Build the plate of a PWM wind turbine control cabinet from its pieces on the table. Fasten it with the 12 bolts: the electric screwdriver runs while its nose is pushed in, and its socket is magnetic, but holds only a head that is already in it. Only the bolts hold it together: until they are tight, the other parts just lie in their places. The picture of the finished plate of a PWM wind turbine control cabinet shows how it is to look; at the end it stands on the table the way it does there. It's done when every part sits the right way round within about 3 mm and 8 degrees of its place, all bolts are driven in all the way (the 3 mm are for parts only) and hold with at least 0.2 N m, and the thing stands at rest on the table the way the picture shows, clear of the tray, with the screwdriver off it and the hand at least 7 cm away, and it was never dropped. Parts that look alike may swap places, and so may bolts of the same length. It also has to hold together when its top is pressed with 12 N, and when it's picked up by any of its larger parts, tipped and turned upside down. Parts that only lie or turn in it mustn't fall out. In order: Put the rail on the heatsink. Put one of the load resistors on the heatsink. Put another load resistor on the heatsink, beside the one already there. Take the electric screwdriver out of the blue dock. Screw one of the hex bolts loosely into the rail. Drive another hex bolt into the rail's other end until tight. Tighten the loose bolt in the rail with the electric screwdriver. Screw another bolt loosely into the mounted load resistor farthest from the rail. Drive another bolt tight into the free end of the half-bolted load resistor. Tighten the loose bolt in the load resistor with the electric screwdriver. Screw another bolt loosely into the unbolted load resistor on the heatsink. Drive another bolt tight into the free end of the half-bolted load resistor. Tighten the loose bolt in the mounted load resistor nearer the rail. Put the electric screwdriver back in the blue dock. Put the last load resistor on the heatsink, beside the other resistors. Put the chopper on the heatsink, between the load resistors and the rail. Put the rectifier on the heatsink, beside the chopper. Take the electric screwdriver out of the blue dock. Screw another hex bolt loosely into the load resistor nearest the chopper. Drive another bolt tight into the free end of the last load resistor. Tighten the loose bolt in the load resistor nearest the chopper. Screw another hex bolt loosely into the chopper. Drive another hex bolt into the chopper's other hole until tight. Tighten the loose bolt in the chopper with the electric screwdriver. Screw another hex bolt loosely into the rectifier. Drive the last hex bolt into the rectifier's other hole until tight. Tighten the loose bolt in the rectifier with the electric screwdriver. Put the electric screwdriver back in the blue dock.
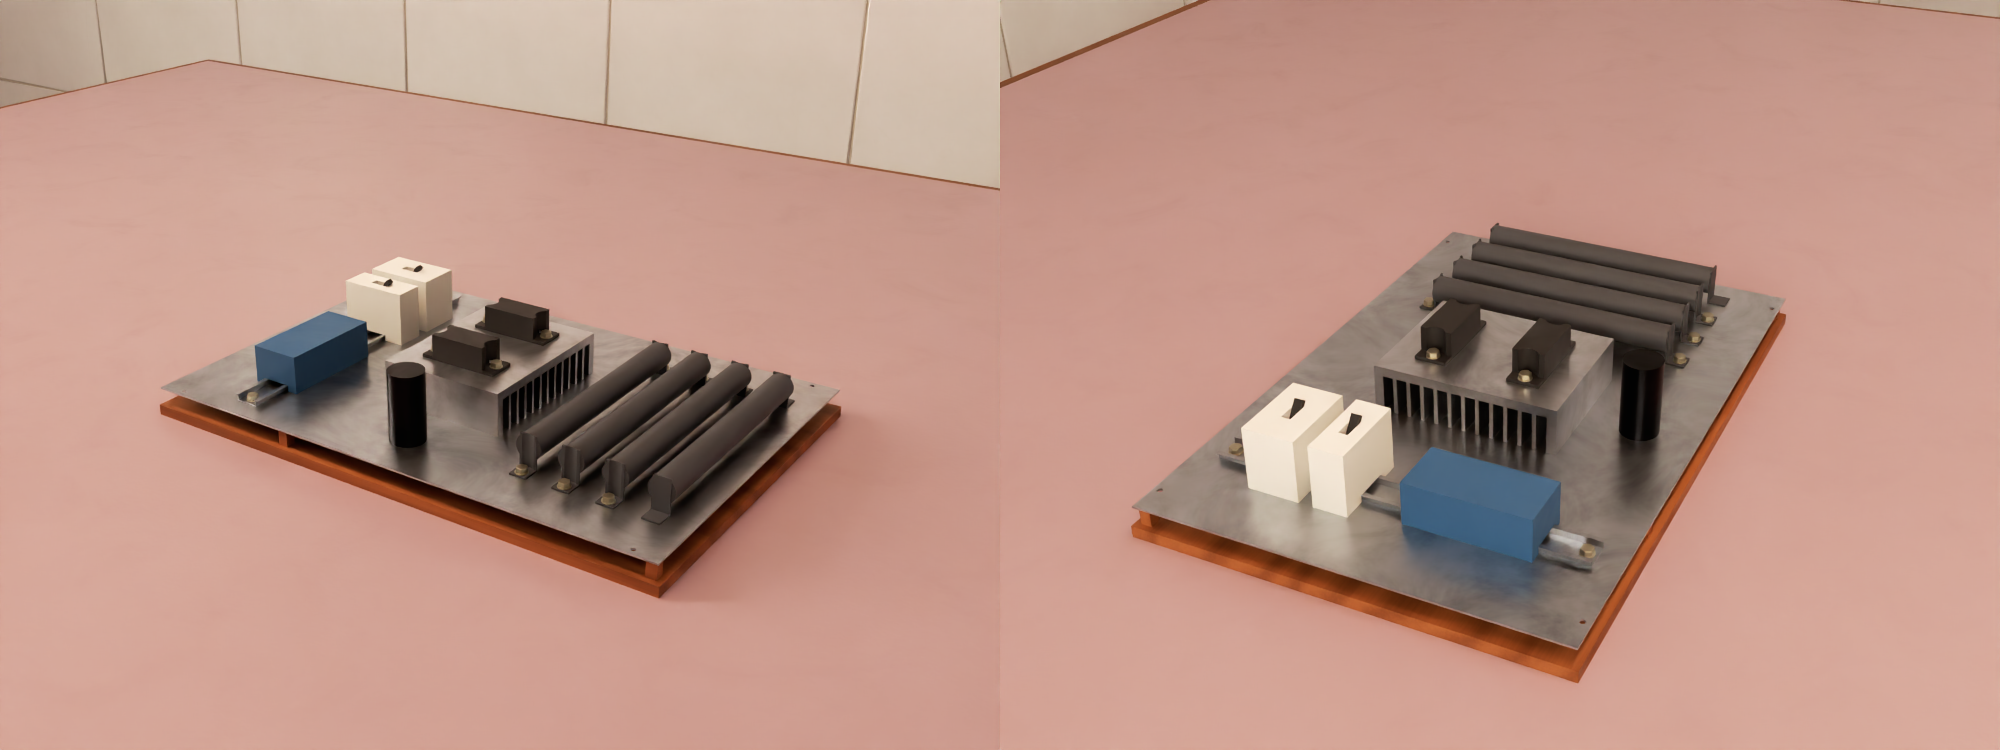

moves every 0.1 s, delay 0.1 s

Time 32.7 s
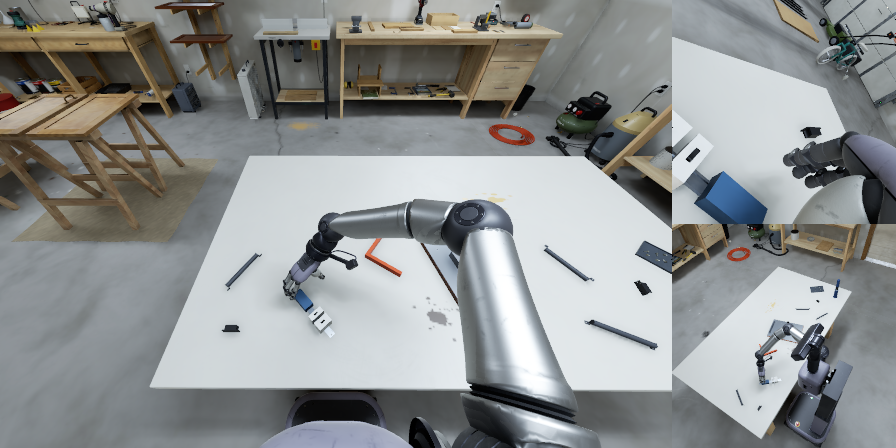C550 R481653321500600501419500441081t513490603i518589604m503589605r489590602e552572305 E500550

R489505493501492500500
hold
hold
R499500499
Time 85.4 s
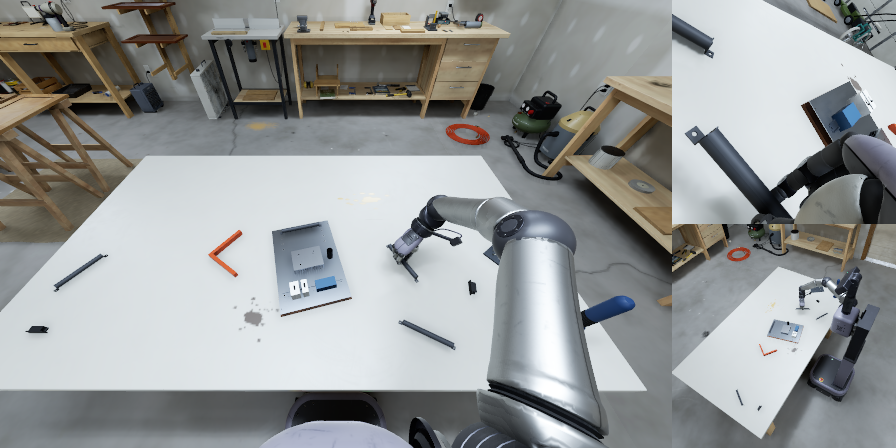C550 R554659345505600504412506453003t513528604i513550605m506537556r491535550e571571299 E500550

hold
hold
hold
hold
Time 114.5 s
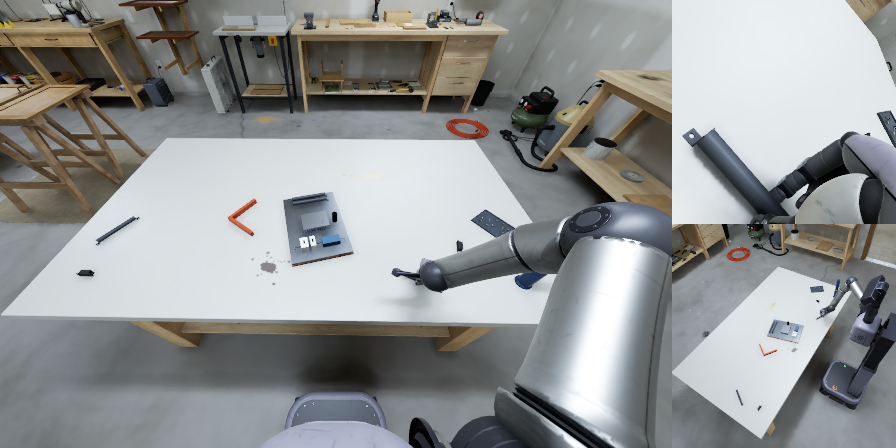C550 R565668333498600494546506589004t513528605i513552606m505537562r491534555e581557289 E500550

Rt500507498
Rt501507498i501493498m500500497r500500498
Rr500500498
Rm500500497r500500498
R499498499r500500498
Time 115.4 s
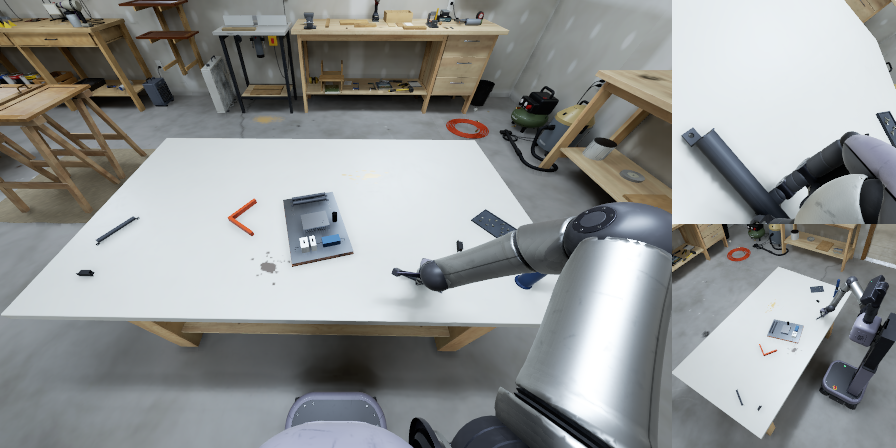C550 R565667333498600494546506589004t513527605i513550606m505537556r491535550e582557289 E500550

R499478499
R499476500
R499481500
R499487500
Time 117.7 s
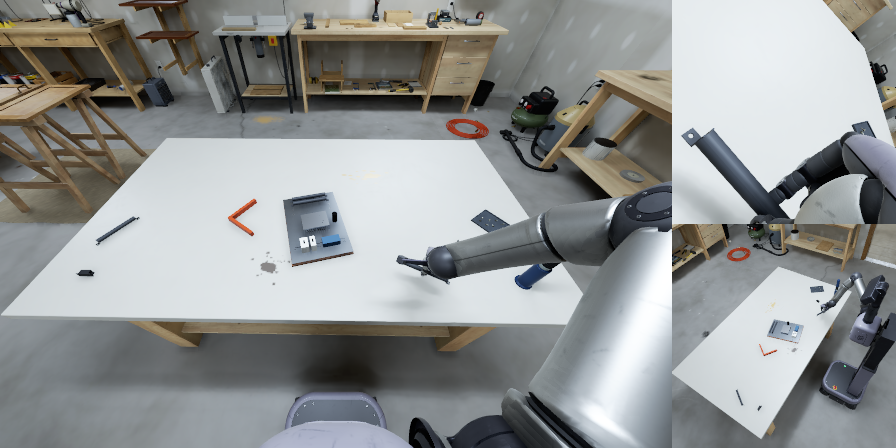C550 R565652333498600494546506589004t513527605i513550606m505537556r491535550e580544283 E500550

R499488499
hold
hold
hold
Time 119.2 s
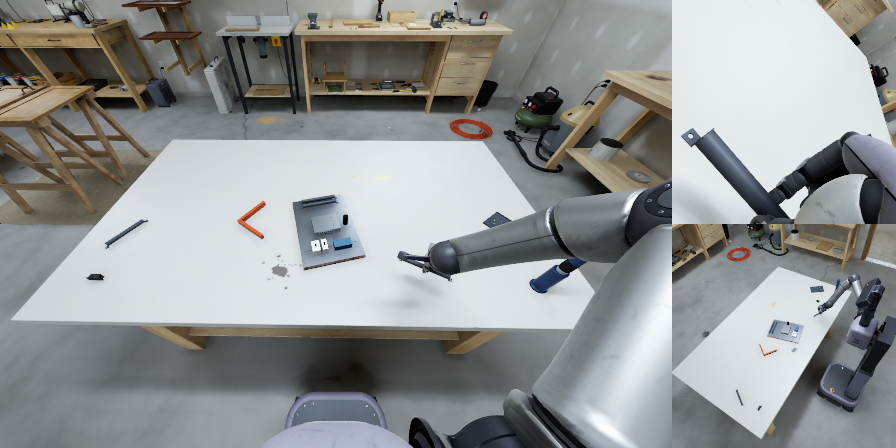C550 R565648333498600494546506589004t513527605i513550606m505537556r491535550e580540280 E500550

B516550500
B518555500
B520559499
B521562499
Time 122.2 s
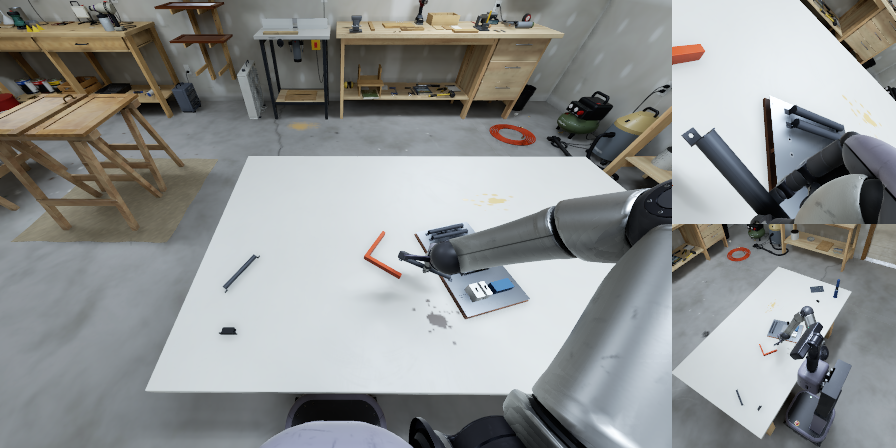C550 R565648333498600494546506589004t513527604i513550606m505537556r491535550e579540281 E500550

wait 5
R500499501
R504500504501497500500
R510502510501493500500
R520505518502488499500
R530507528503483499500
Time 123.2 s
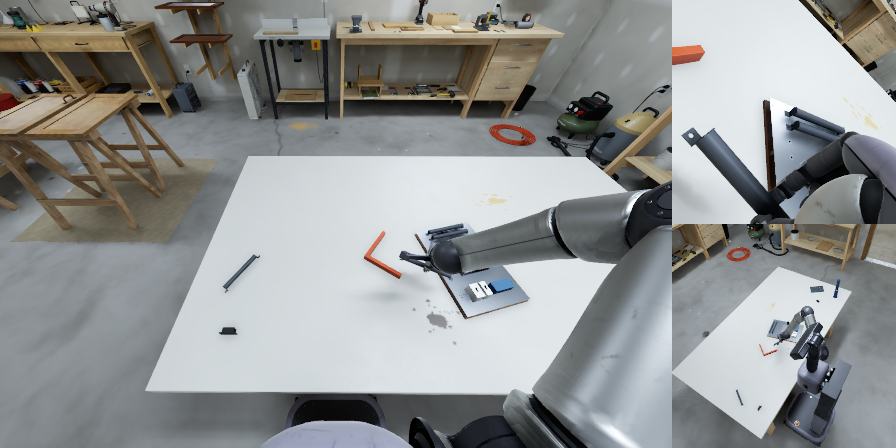C550 R567649334498600495543506590004t513527604i513550606m505537556r491535550e580541281 E500550

R537509537504479499500
R543510542504476499500
R546511544505475499500
R548511544505474499500
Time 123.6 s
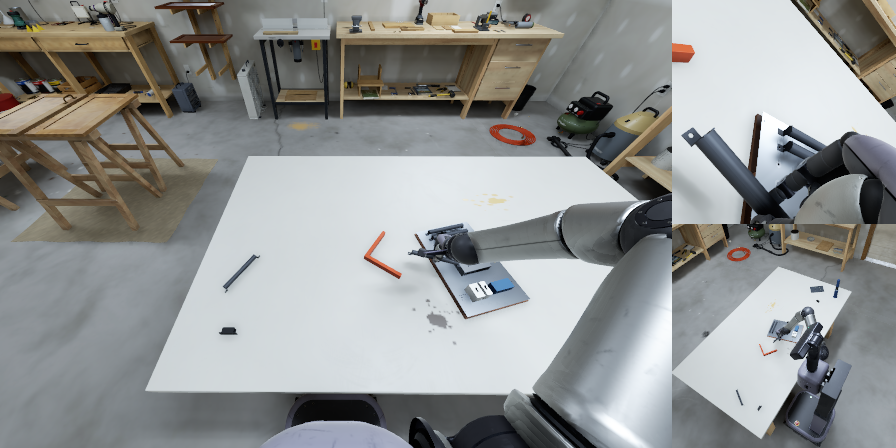C550 R577652345499600498524502597004t513527604i513550606m505537556r491535550e583547281 E500550

R548511542505475499500
R549510541505475499500
R545508537505477499500
R539506531504480499500
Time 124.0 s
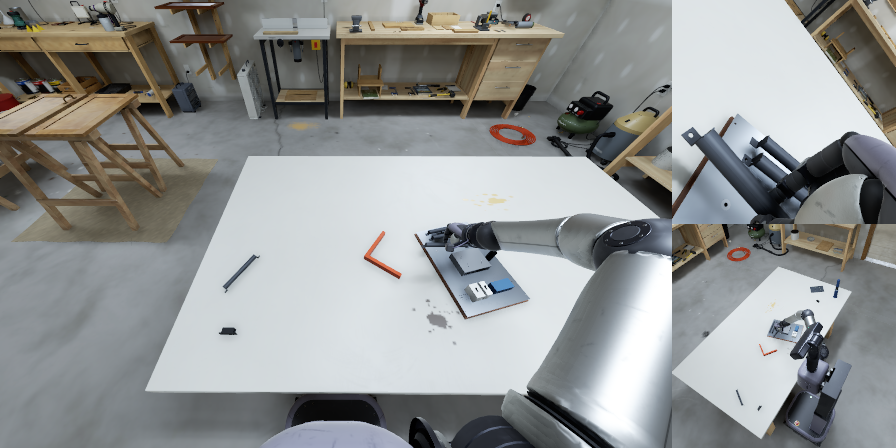C550 R592656359500600502496498600004t513528604i513550606m505537556r491535550e588560284 E500550

R529504522503485499500
R517502513502491499500
R508500506502495499500
hold
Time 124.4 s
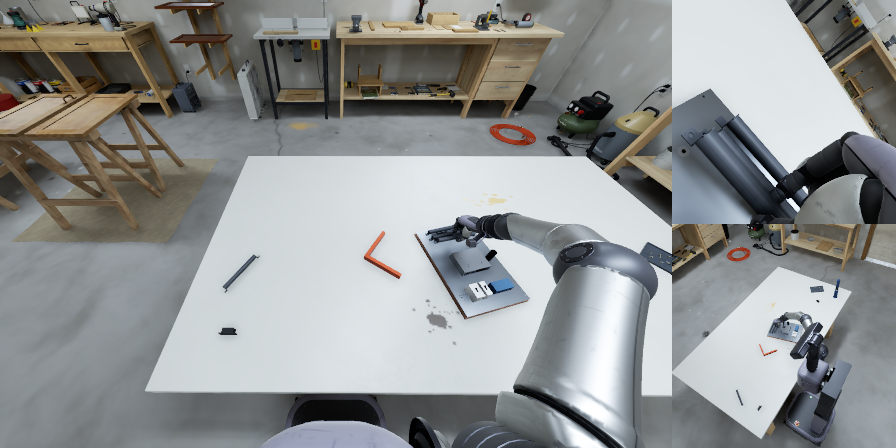C550 R603658368500600505477495597004t513528604i513550606m505537556r491535550e588574287 E500550

hold
hold
hold
hold
hold
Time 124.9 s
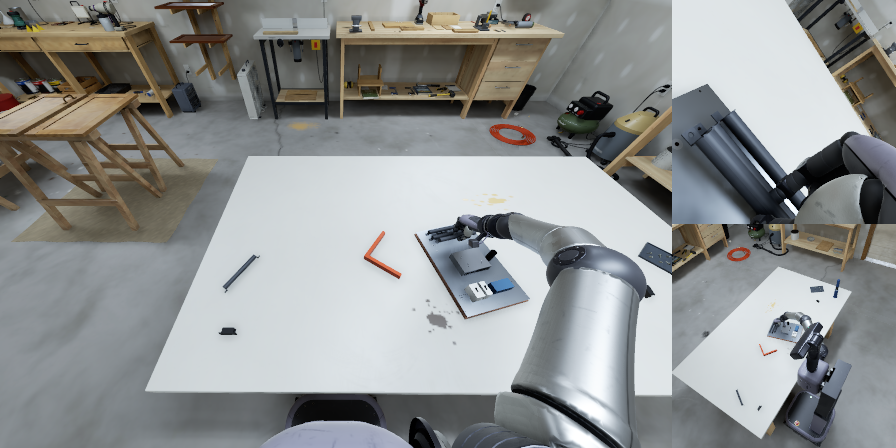C550 R604658368501600506475494597004t513528604i513550606m505537556r491535550e588576287 E500550

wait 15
R498499499
R498500499i501495499
R498502499t501506499
R498504499m500500501
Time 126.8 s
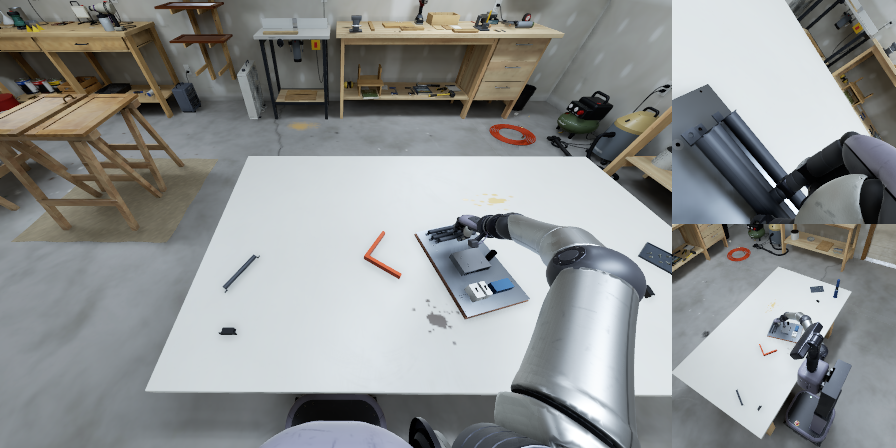C550 R604659368501600506475494597004t513528604i513550606m505537556r491535550e588576287 E500550

R498505499r500500501
R498506499
R499505499t500505498
R499504499
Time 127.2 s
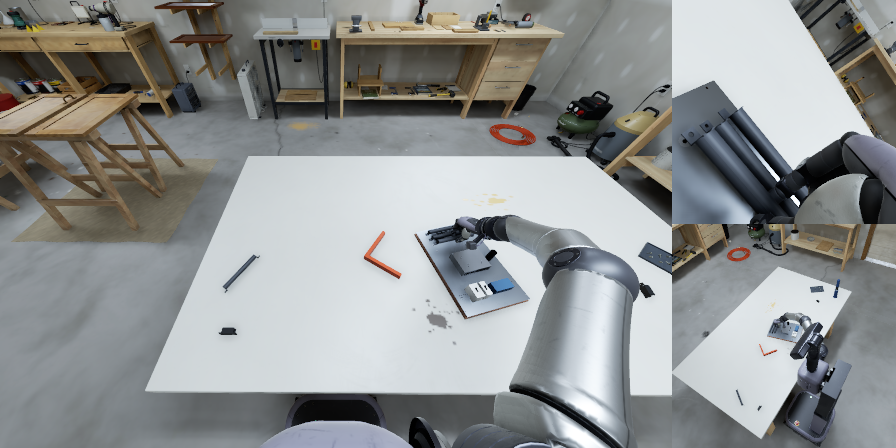C550 R604661368501600506475494597004t513528605i513551606m505537557r491535550e588577287 E500550

hold
R499501499
hold
hold
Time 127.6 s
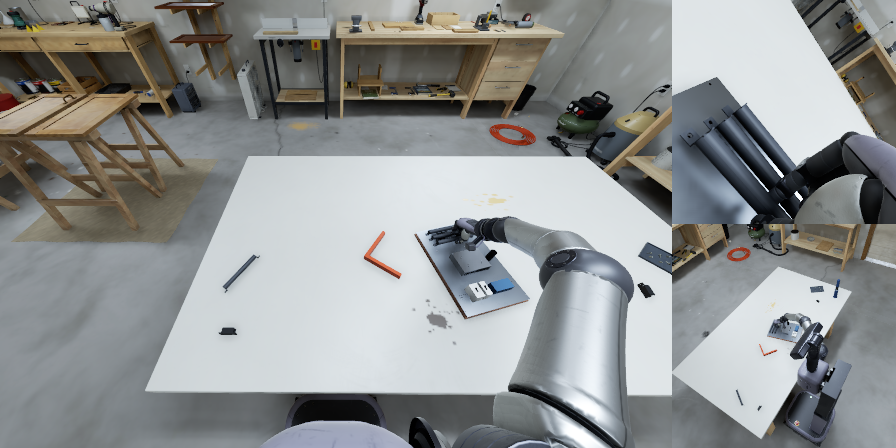C550 R604662368501600506475494597004t513528604i513550606m505537557r491535551e588579287 E500550

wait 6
Rt501505499
hold
hold
hold
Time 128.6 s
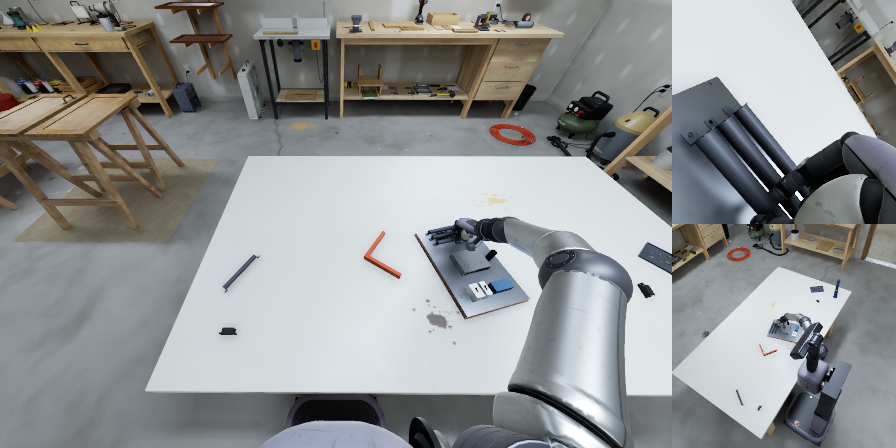C550 R604662368501600506475494597004t513528604i513550606m505537557r491535551e588579288 E500550

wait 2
R499499499
R499500499
R499501500
R499501500501501501500
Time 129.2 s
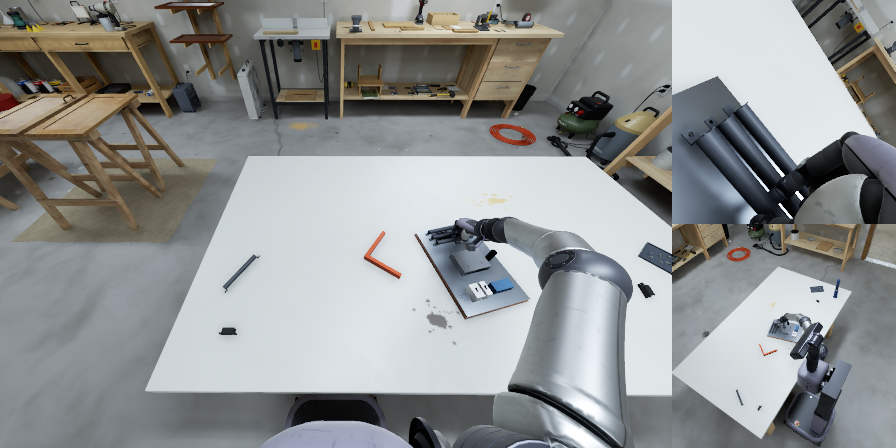C550 R604663368501600506475494597004t513528605i513550606m505537557r491535551e588579288 E500550

R499501499
R499501499t500504499i500495499
R499500499500500500500t500502500i500498500
Rt500499500i500501500
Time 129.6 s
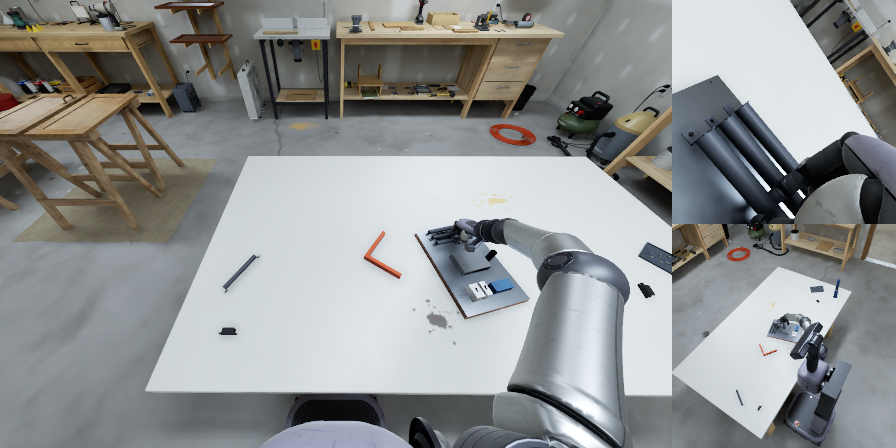C550 R603664369500600507476494597004t513527605i513550606m505537557r491535551e588580287 E500550

Rt500498500i500502500
Rt500497500i500503500
Rt500497500i500503500
Rt500499500i500503500
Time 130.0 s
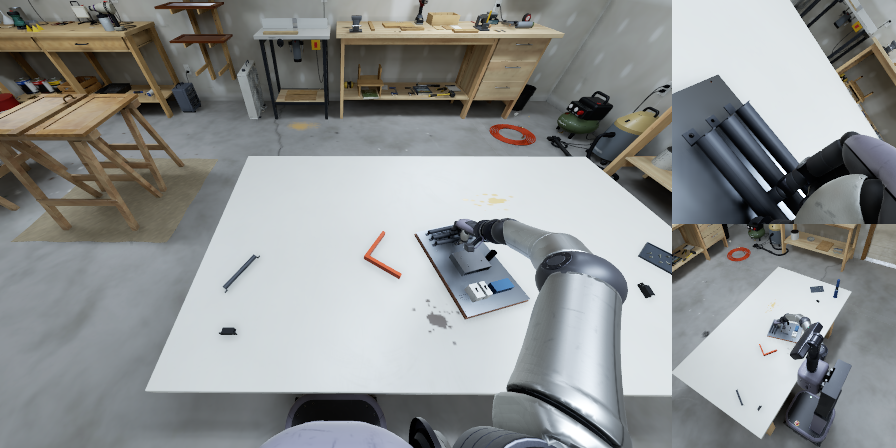C550 R604664369500600506476494597007t513525605i513552606m505537557r491535551e587581288 E500550

Ri499504499m500500501r500500501
hold
Rm500500502r500499501
Ri500501500r500499501
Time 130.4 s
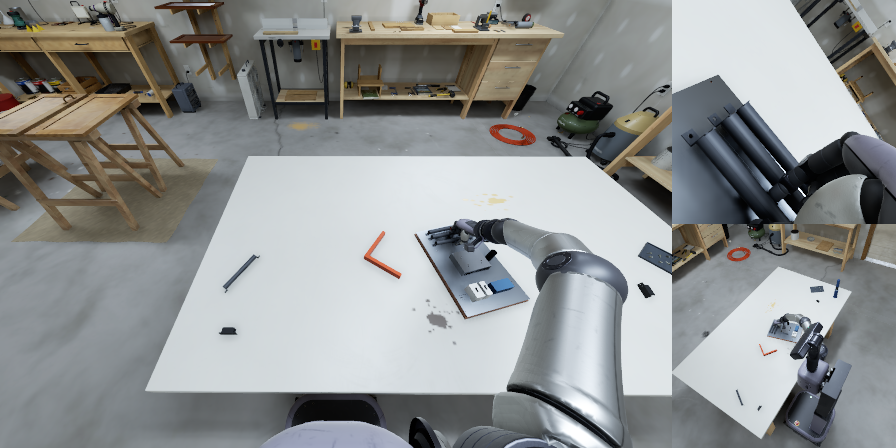C550 R604664369500600506476494597010t513524605i513555606m505537558r491535551e587581288 E500550

hold
Ri500499500m500500501r500500501
Rr500500501
R499498499m500499502r500500502
R499496499i500499500
R500494499m500500502r500500502
R500491499i500499500
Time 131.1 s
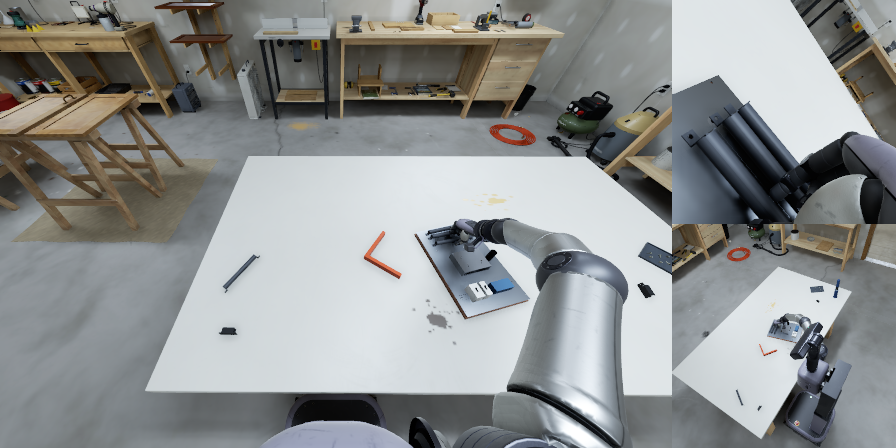C550 R603663369500600506476494597009t513524605i513555605m505536561r491534554e588580288 E500550

R500489499m500500501
R500483499
R501478500m500500501
R505473501
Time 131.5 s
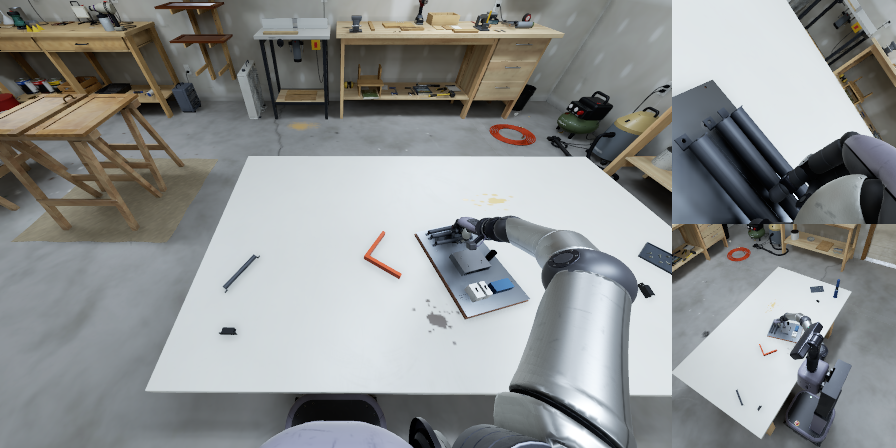C550 R604660369500600507476494597009t513524605i513554605m505537562r491534555e588578287 E500550

R509471501
R510476502
R508482501
R504490501
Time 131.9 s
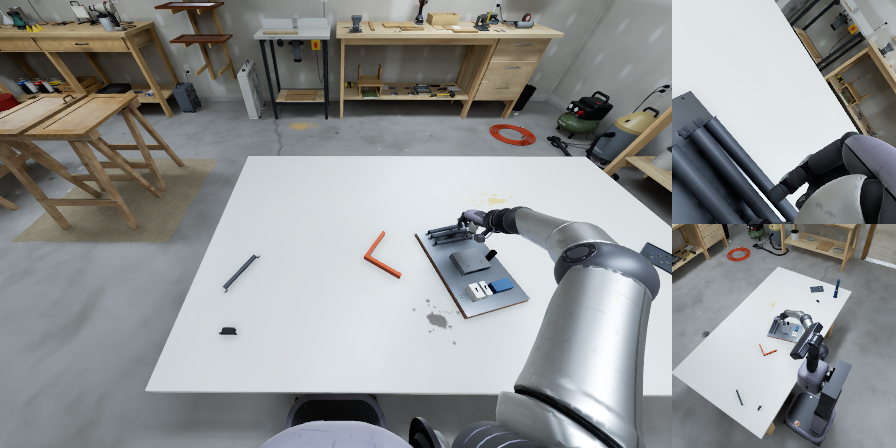C550 R606652369500600507476494597009t513524605i513554605m505537562r491534555e589573286 E500550

hold
hold
hold
hold
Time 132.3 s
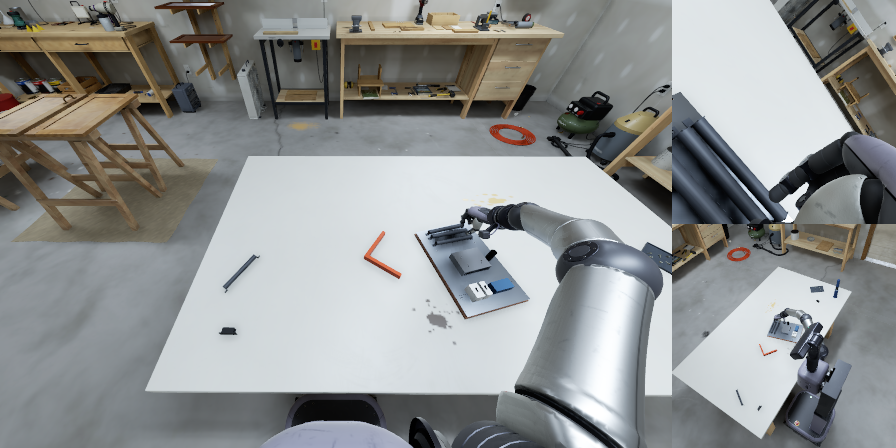C550 R607650370500600506476494597009t513524605i513554605m505537562r491534555e589572286 E500550

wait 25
Rt499497500i500505501m500500503r500499501
Rt499486502i501517502m499501517r500498512
Rt499474501i502525501m498519535r499506532
Rt500470498i504529497m498546538r498537545
Rt501477497i504520497m499546526r498552536
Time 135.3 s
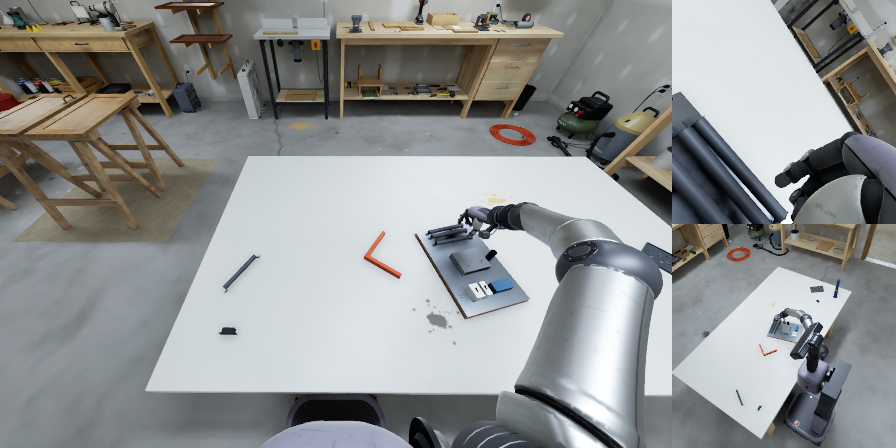C550 R607650370500600506476494597039t512507607i514574607m504543589r491533577e589572286 E500550

Rm500535509r499545516
Rm500517500r501522501
Rr500513498
hold
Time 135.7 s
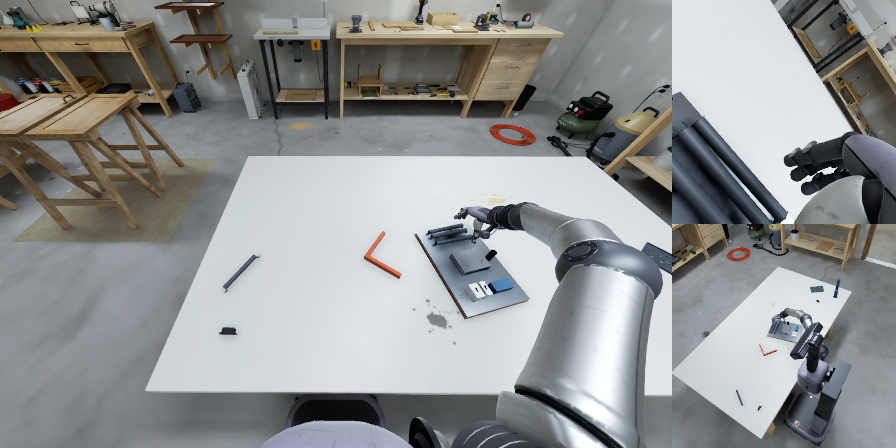C550 R607650370500600506476494597081t513490603i517589604m503587606r490583603e589572286 E500550

hold
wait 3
R499498499
R499495499
R499487498
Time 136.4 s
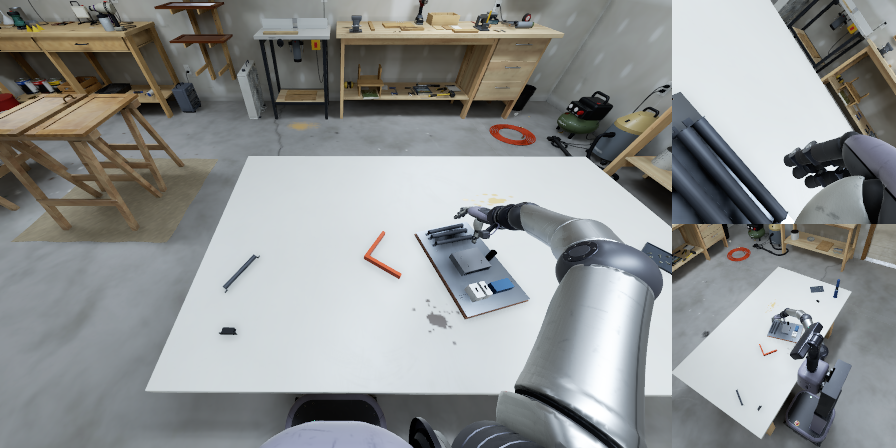C550 R607650370500600506476494597081t513489603i517589604m503589605r489590602e589572286 E500550

R499476498
R499462499
R498451499e496465495
R498442499
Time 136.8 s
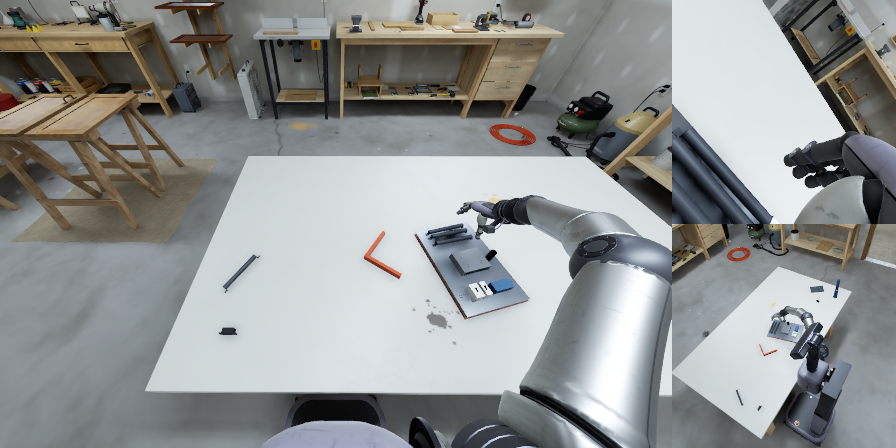C550 R607642369500600507476494597081t513489603i517589604m503589605r489590602e589567285 E500550

R499436499
R500434498
R500434498
R500436498
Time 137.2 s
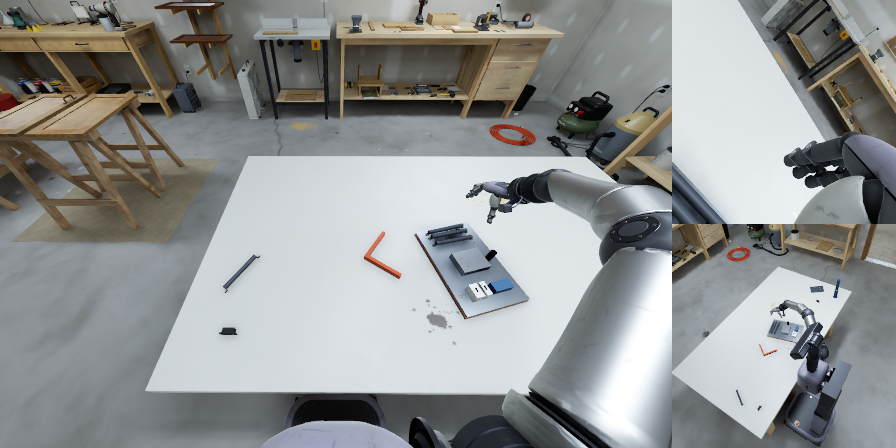C550 R607623369500600507476493597081t513489603i517589604m503589605r489590602e587555283 E500550

R499441499
R499451499
R499462499
R499476499
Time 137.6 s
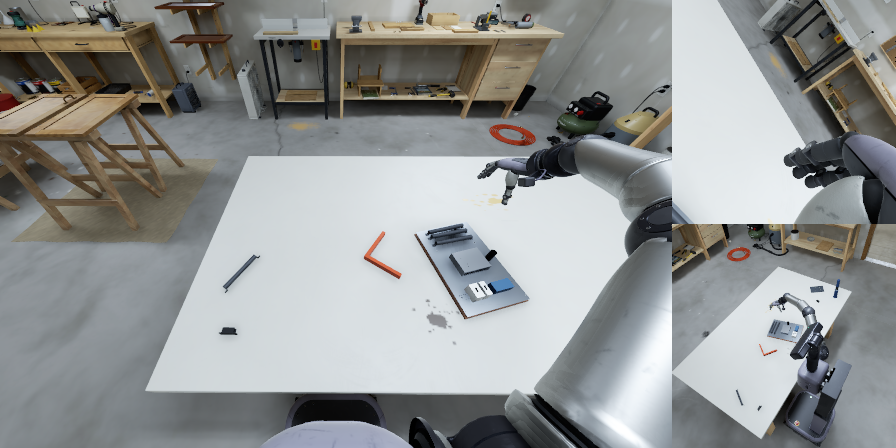C550 R608605369500600507476494597081t513489603i517589604m503589605r489590602e584546280 E500550

R500486499
R499493499
hold
hold
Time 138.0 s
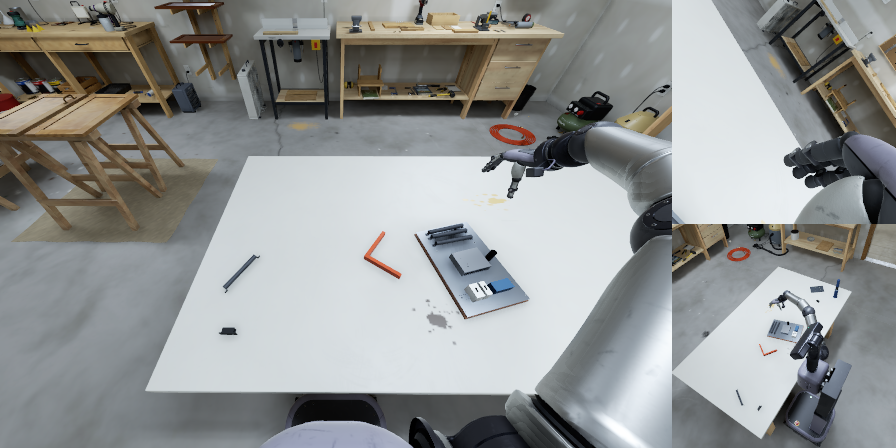C550 R608601369500600506476494597081t513489603i517589604m503589605r489590602e583545280 E500550

hold
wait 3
B500499500
B498496500
B497491500
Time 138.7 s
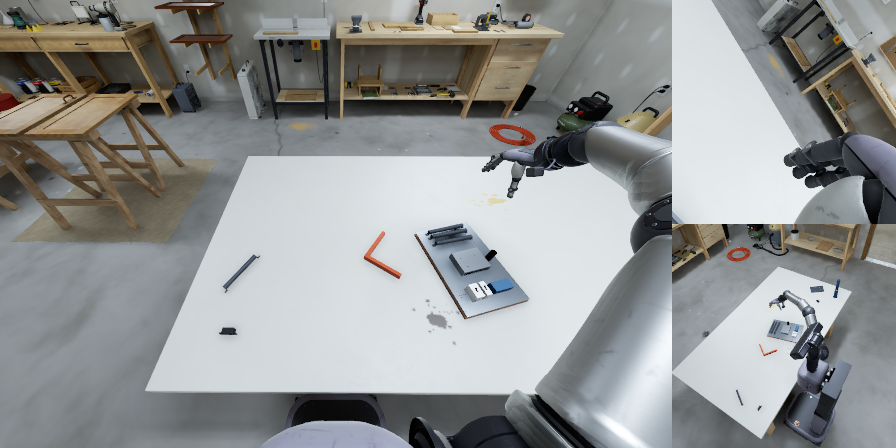C550 R608601369500600506476494597081t513489603i517589604m503589605r489590602e583544280 E500550

B495485500
B493480500
B491475500
B490471500
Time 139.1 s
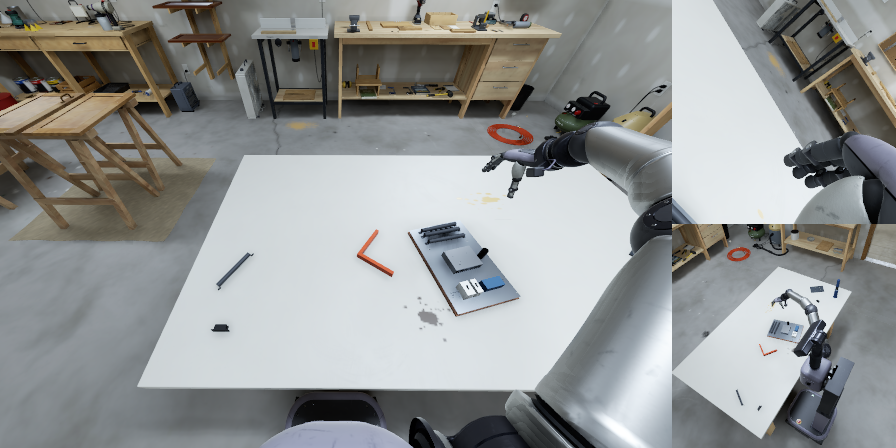C550 R608601369500600506476494597081t513489603i517589604m503589605r489590602e582544280 E500550

B489466500
B487462499
B485458499
B484454500
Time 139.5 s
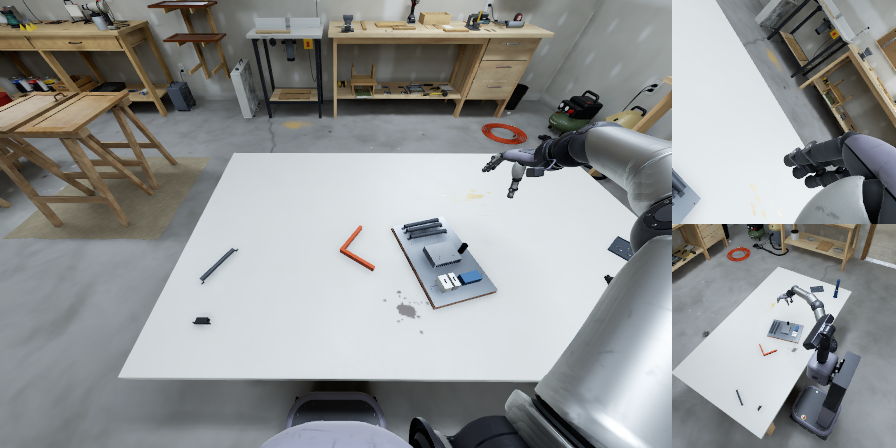C550 R608601369500600506476494597081t513489603i517589604m503589605r489590602e582544280 E500550

B483450500
B482446500
B481443500
B480441500
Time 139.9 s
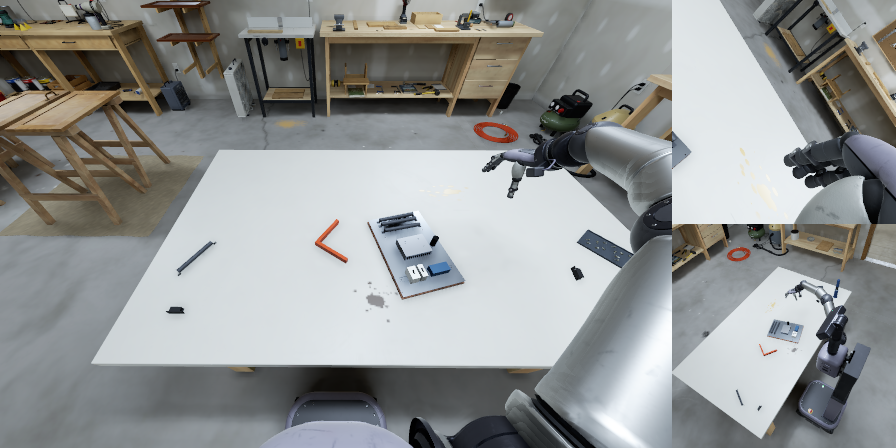C550 R608601369500600506476494597081t513489603i517589604m503589605r489590602e581545281 E500550

B479438499
B478436499
B477434500
B477432500
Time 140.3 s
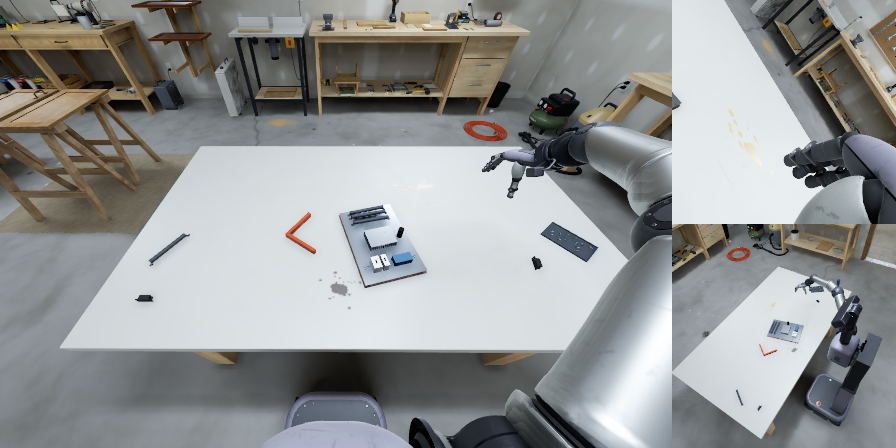C550 R608601369500600506476494597081t513489603i517589604m503589605r489590602e580544281 E500550

B476431499
B476431499
B476430500
B476430500
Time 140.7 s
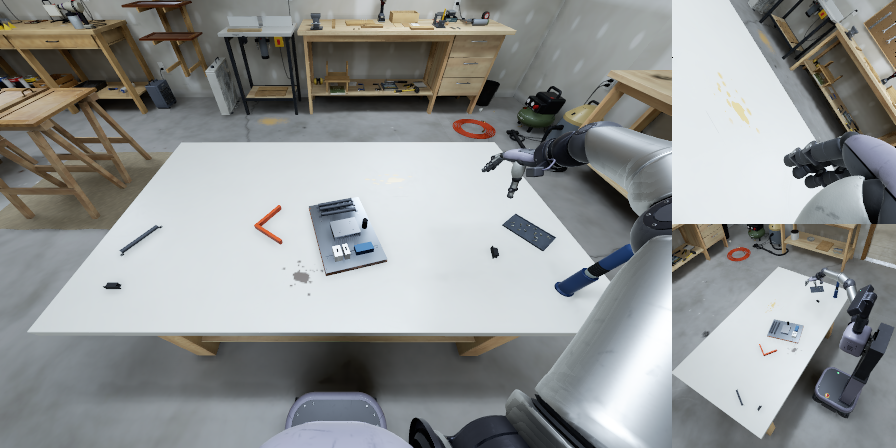C550 R608601369500600506476494597081t513489603i517589604m503589605r489590602e579544281 E500550

B476430500
B476430499
B476431499
B477433500
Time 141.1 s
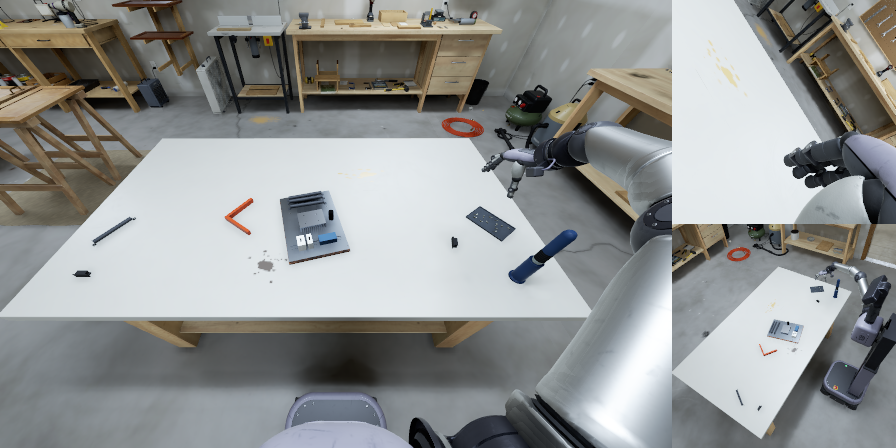C550 R608601369500600506476494597081t513489603i517589604m503589605r489590602e580544281 E500550

B478435500
B479437500
B479439500
B480442499
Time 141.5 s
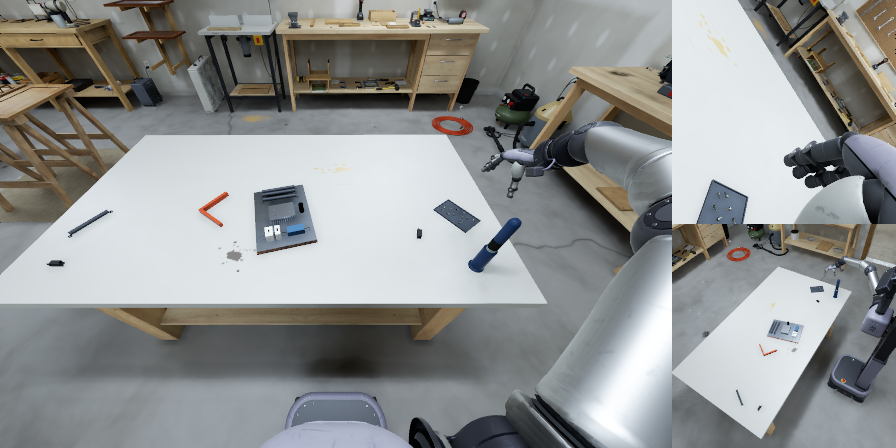C550 R607601369500600506476494597081t513489603i517589604m503589605r489590602e580544281 E500550

B481445499
B482448500
B483451500
B485455500
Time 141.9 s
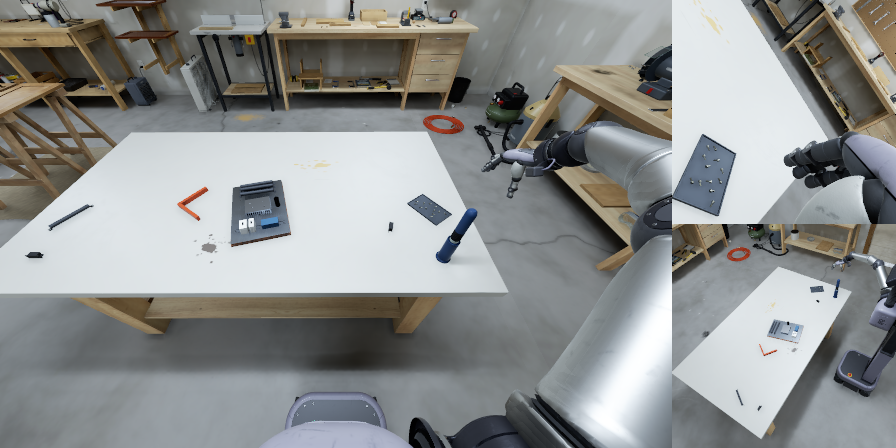C550 R607601369500600506476494597081t513489603i517589604m503589605r489590602e580544281 E500550

B486460500
B488464500
B489468499
B491473499
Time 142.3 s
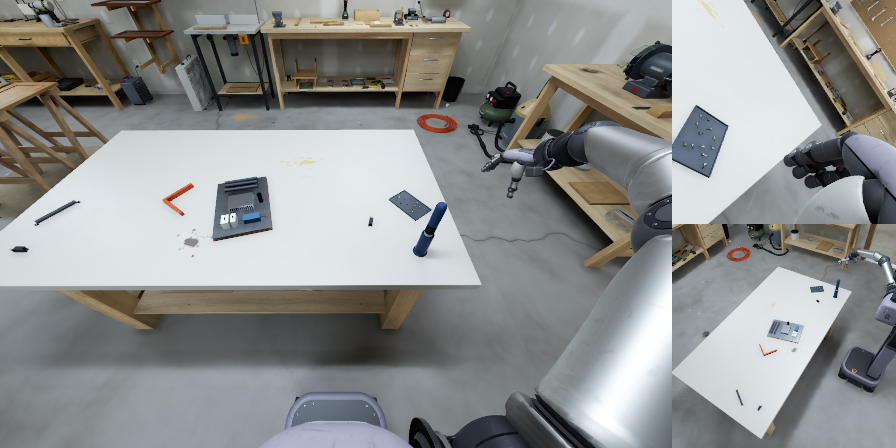C550 R607601369500600507476494597081t513489603i517589604m503589605r489590602e581544281 E500550

B492478500
B494482500
B496487500
B497493500
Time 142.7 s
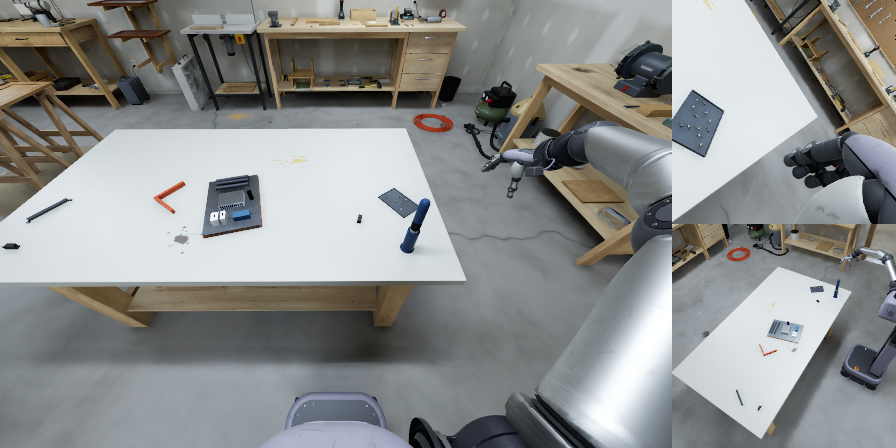C550 R607601369500600507476494597081t513489603i517589604m503589605r489590602e582544280 E500550

hold
hold
hold
hold
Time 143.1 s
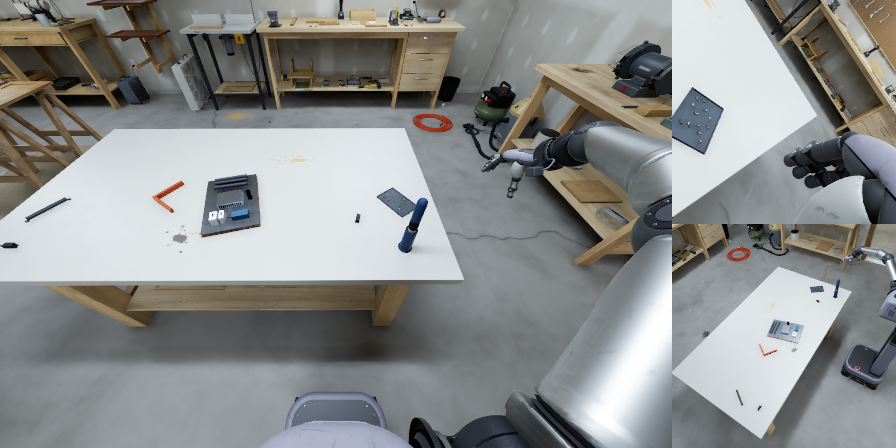C550 R607601369500600506476494597081t513489603i517589604m503589605r489590602e584544280 E500550

hold
hold
hold
hold
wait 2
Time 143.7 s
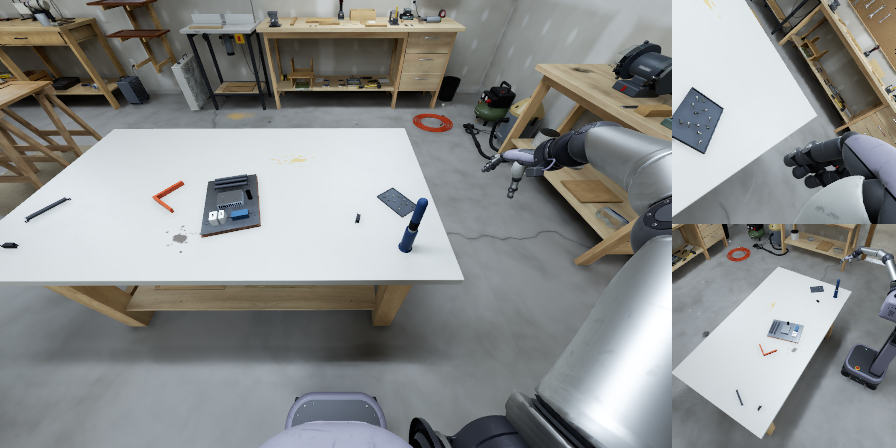C550 R608601369500600506476494597081t513489603i517589604m503589605r489590602e583544280 E500550

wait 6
R498499499
R495499498501498497500
R490499496502496494500
R484499493504494490500
R477500490505491487500
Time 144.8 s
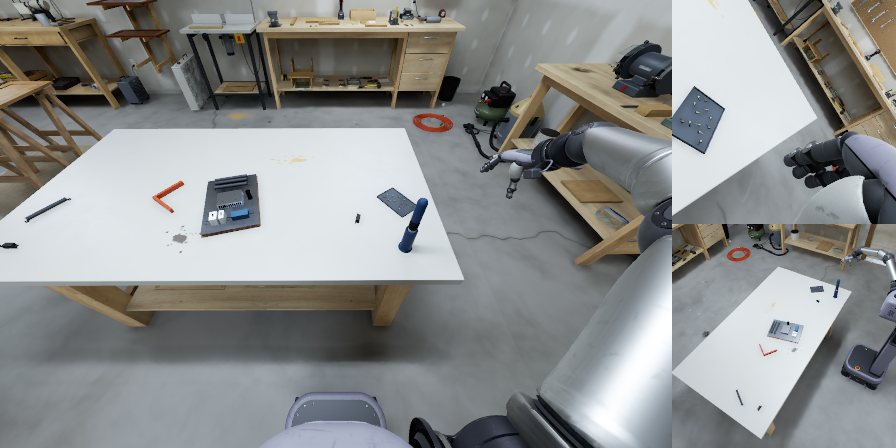C550 R606601369503600508474493596081t513489603i517589604m503589605r489590602e583543279 E500550

R472500488507489483500
R469500487507487481500
R468499487508486480500
R467499487508486480500
